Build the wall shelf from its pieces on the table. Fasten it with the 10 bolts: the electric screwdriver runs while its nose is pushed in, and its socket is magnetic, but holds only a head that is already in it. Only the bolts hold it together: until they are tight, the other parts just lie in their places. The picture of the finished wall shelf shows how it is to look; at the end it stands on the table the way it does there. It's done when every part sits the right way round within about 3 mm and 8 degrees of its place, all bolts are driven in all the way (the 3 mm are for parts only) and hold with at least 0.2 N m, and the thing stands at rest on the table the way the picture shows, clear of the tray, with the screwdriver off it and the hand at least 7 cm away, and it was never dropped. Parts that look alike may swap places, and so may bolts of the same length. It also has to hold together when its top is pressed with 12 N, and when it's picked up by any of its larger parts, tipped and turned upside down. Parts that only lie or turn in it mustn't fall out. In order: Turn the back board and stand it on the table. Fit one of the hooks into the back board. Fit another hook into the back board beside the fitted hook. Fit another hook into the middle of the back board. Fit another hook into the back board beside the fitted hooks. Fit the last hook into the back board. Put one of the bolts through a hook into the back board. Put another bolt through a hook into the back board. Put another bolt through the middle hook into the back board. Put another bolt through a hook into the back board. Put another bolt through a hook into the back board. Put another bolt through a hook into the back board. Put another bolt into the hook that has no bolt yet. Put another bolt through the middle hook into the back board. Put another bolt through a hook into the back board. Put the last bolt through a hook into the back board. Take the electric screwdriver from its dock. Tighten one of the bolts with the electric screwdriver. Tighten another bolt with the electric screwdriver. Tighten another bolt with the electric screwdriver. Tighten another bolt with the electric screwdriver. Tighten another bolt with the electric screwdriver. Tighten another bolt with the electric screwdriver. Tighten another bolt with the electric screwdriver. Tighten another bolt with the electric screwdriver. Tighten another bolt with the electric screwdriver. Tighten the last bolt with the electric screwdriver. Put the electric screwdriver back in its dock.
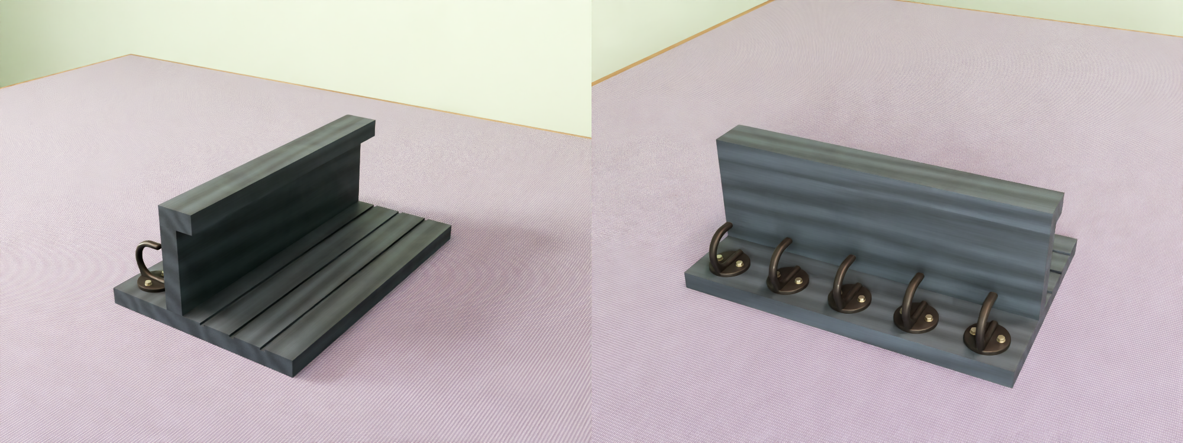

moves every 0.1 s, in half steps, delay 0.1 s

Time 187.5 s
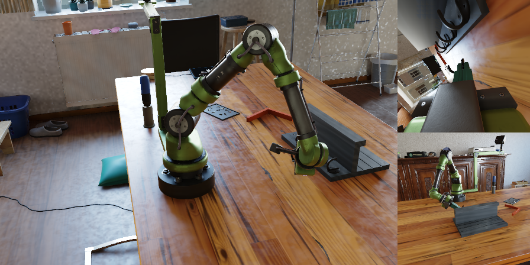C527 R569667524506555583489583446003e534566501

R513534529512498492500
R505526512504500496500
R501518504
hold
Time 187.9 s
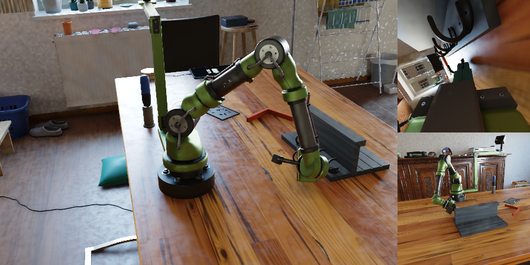C527 R572673529508548587495588452003e541574498

hold
hold
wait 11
R500500500500500500515
R500500500500500500507
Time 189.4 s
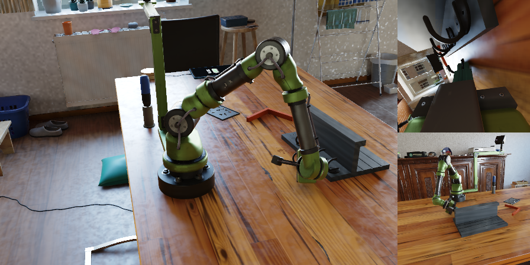C527 R572673529508548587495588452003e542575498

hold
hold
hold
R499504499
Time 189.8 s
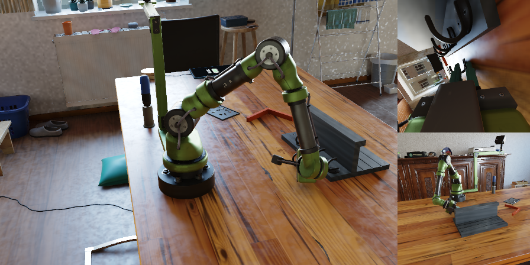C527 R572673529508548587495588452010e542575498

hold
R499500499
R499500496
R498498489
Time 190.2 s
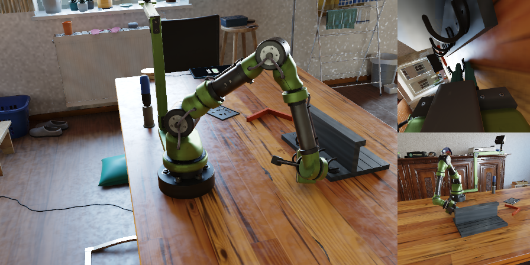C527 R572673529508548587495588452010e542575498

R498498483
R498498483
R498500486
R499496490497500500500
